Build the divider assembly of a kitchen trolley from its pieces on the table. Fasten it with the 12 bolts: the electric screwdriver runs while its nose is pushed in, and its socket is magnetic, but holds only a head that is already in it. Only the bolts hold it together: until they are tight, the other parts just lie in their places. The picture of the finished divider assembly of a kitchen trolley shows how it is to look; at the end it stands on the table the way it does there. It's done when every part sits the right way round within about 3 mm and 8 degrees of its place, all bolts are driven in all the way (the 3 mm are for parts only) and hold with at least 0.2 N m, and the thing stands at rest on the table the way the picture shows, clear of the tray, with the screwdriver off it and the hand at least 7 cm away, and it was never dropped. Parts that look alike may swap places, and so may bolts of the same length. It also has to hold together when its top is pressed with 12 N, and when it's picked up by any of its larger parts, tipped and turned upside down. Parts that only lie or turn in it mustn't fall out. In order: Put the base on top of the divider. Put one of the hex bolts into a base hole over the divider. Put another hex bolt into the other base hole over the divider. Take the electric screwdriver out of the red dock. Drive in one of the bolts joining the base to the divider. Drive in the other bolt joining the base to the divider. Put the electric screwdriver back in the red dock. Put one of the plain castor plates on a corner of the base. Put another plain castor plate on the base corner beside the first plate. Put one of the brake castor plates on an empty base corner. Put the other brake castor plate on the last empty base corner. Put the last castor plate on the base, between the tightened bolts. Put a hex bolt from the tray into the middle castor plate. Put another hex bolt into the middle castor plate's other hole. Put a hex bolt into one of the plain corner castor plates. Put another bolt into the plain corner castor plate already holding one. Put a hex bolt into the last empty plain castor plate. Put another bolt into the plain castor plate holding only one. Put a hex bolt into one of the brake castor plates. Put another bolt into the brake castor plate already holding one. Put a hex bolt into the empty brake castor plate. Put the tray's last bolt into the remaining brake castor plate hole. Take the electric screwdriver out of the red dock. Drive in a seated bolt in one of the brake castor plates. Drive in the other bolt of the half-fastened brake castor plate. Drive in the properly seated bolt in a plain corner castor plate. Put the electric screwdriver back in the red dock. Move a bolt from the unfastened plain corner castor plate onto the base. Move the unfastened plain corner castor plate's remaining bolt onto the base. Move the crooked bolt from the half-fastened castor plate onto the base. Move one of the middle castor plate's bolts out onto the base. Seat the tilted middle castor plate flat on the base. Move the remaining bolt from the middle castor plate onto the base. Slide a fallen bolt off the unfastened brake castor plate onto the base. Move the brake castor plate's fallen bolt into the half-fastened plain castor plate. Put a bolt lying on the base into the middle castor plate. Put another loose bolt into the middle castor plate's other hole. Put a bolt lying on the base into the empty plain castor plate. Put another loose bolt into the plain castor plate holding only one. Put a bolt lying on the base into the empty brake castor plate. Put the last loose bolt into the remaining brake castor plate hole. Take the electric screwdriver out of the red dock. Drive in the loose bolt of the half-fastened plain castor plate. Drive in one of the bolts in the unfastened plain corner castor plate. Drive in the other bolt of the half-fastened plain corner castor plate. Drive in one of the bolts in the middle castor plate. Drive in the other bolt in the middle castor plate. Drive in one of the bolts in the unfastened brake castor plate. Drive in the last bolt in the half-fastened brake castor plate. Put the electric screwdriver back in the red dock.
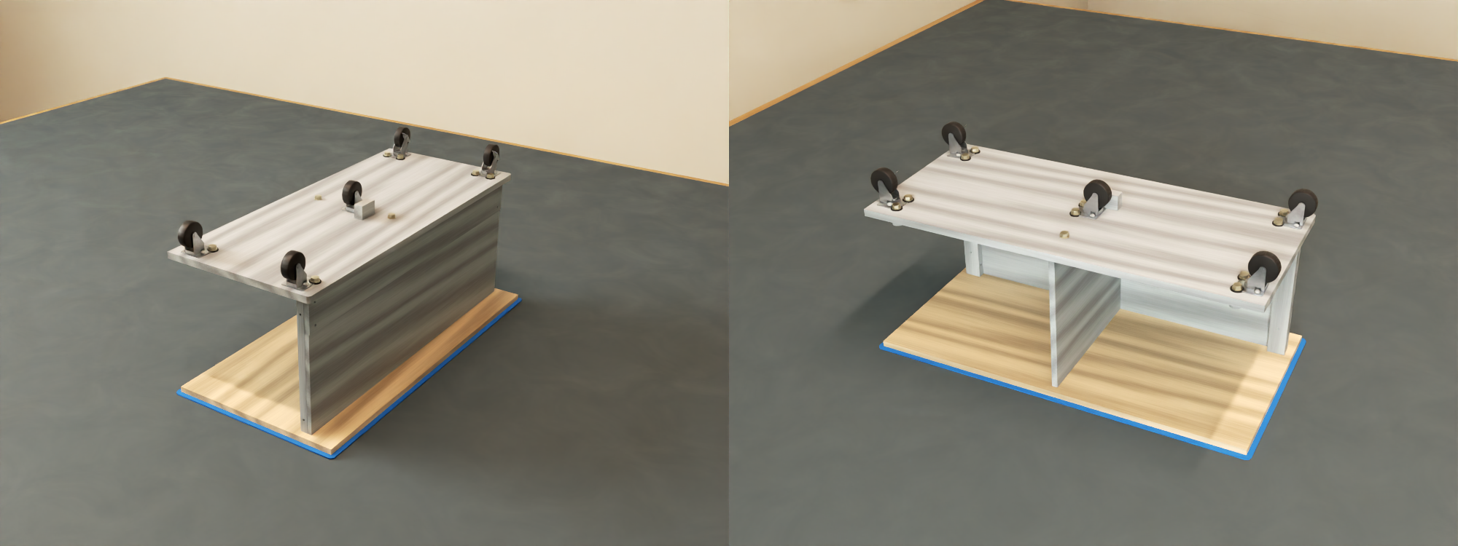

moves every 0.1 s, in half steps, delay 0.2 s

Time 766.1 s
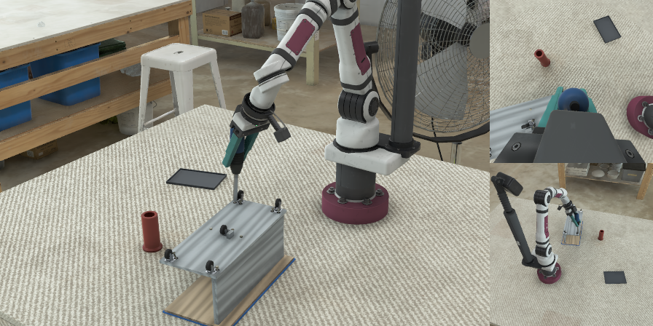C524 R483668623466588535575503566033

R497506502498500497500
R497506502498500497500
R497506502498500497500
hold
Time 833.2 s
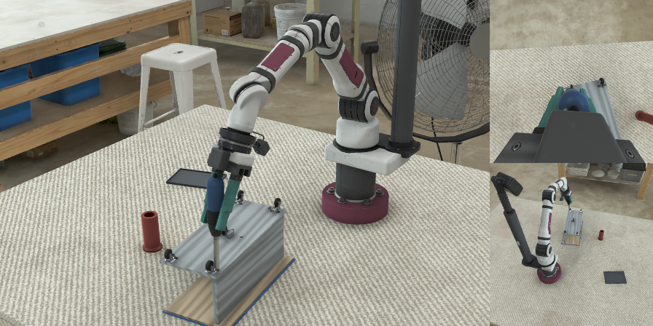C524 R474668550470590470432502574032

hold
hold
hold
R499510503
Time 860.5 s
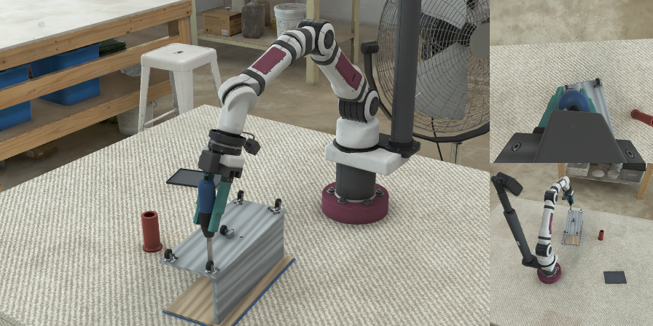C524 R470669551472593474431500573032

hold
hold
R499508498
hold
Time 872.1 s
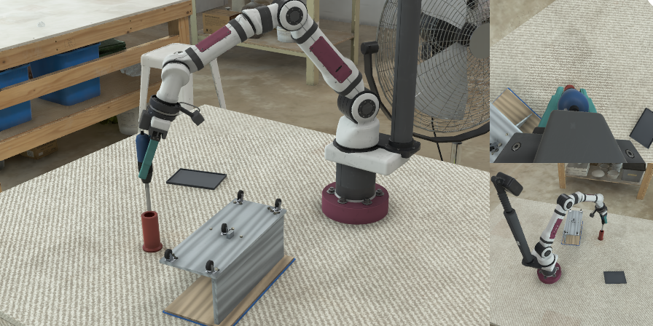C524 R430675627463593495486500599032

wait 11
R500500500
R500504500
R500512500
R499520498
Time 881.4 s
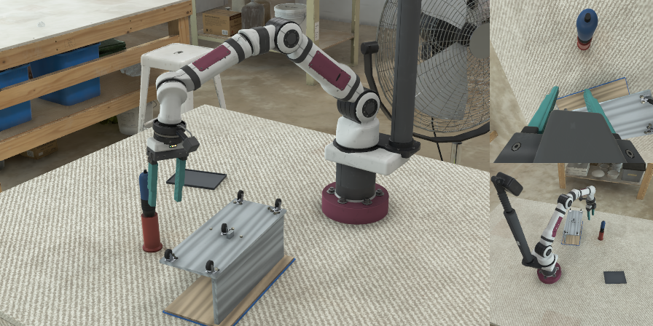C524 R446680599488599497586512549050

R513498426489566493500
R512500424487566494500
R509504428488566495500
R505510433489564497500
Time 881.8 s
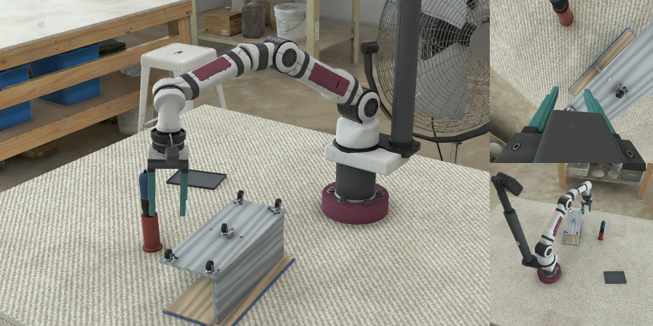C524 R450680583492600495600508502050

R501514442491560496500
R502516451492552498500
R501514465493538500500
R499510478496524500500
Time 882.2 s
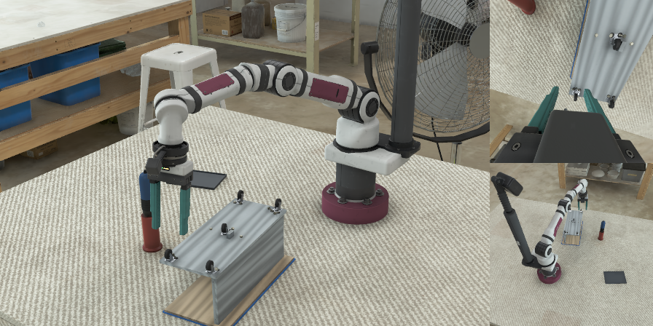C524 R452681569493599491590502456050

R497506488497514499500
hold
hold
hold
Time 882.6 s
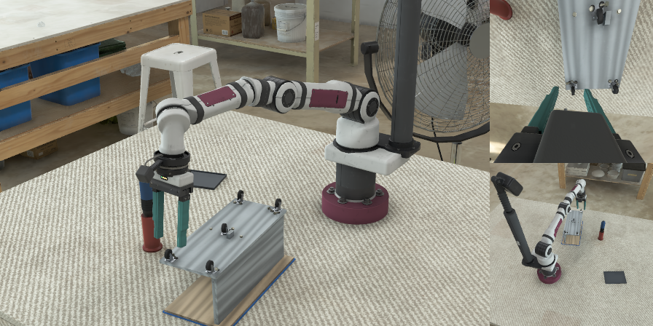C524 R452684564492599490579500438050

hold
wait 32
R500500500500504500500
R500500500500512500500
R498500501500520500500
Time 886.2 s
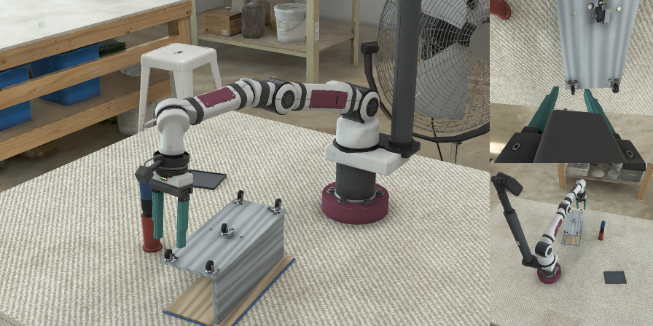C524 R452684564492599489578500438050

R498498501500528500500
R500500500500528500500
R500500500498524501500
R500500500498516501500
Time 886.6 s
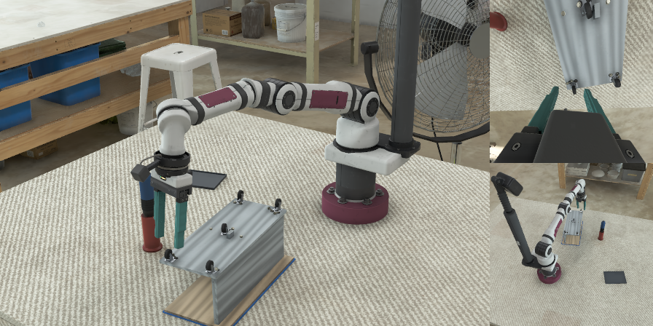C524 R452684564490599491567500426050

hold
hold
hold
hold
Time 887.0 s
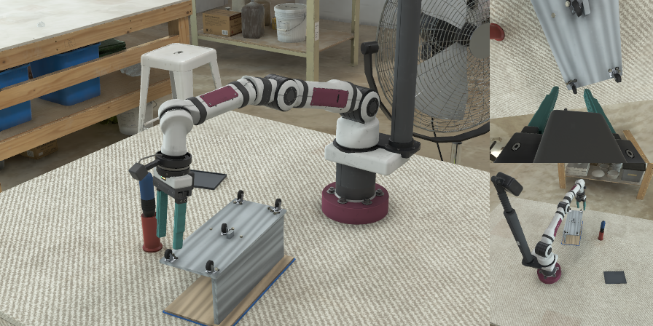C524 R452684564489599491560499420050

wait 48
R500500500502498499463
R500500500503492501500
R500500500501482502500
R501498502501468502500
R501496502504454502500
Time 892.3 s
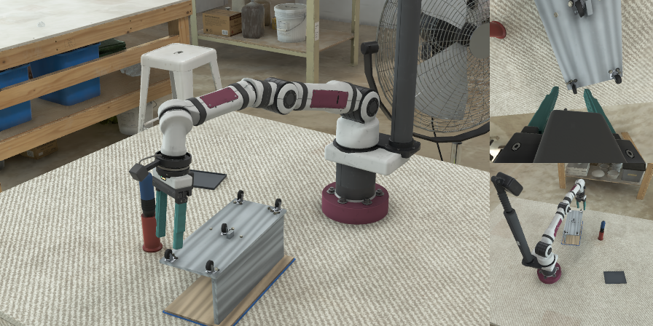C524 R452684564489599492563501423044

R500496500505444504500
R498498501506436506500
R497498502506434506500
R495498503506434506500
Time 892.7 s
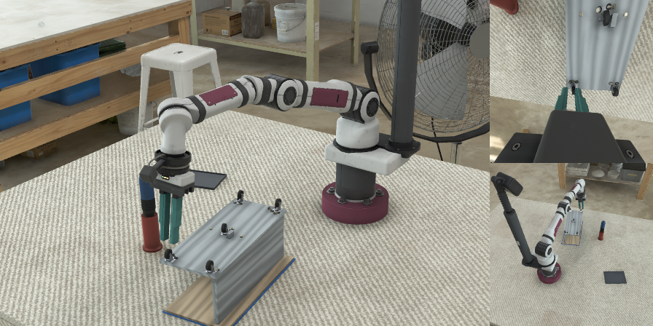C524 R452683564490599490586504450013

R495500503506434506500
R495500503506434506500
R495502503506434506500
R493502504506434506500
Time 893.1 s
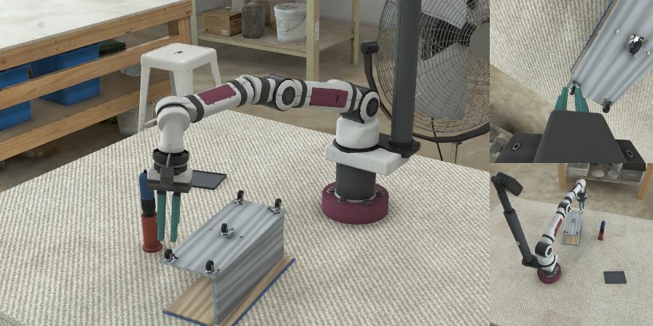C524 R451683565490599490599510496013

R494502506507434508500
R492502507505434509500
R492502507506434506500
R494502506506436506500
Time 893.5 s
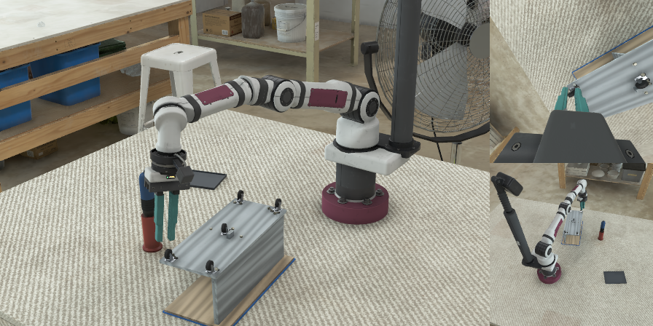C524 R449683566490599489589514544013

R494506506506442506500
R496510505506454506500
R498514504504468502500
R499514503501480502500
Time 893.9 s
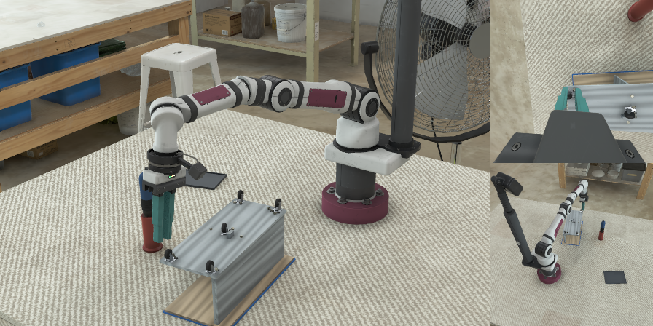C524 R447684567490599489560515578013

R498510501
R500506500
R500504500500500500500
hold
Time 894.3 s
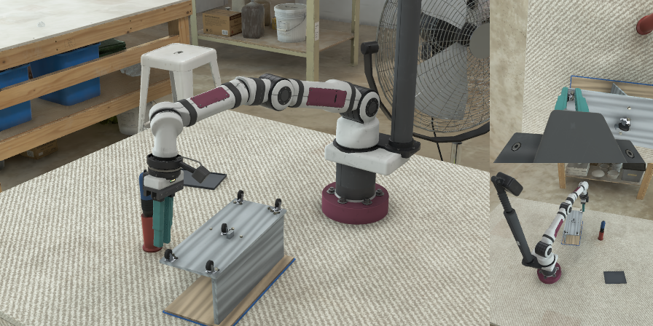C524 R447687567490599488550515585013

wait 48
R500502500
R500506500
R500510500
R502510499
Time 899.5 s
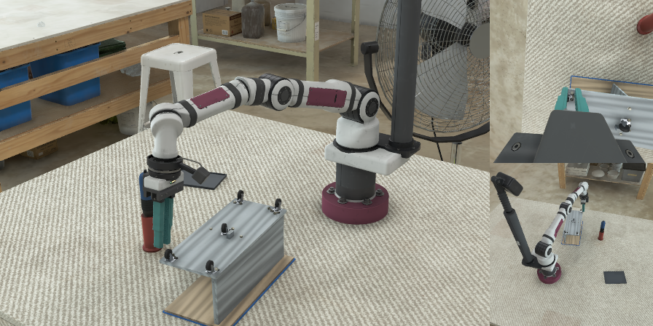C524 R447687567490599488550515585013

R502510499
R503508498
R505508497
R505506497
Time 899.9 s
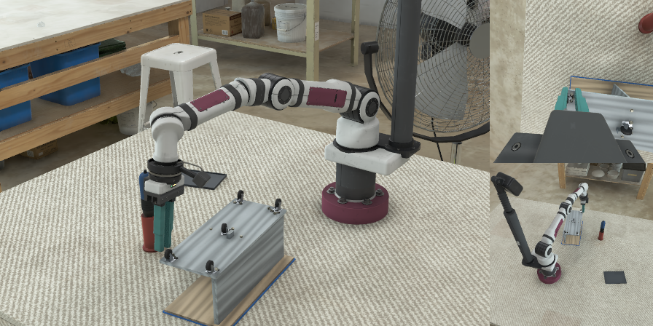C524 R447689567490599488550515585013

R505508497
R505506497
R503504498
R502502499
